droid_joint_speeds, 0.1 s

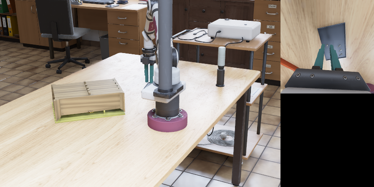R joints 52 49 87 -13 51 -153, 285 -364 800, 0 0 -100, -100 5 0, 17. Camera -715 1460 1517, 47 -81 -35, -87 -49 -2

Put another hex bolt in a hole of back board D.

[0.00, 0.00, 0.00, 0.00, 0.00, 0.00, 0.79]
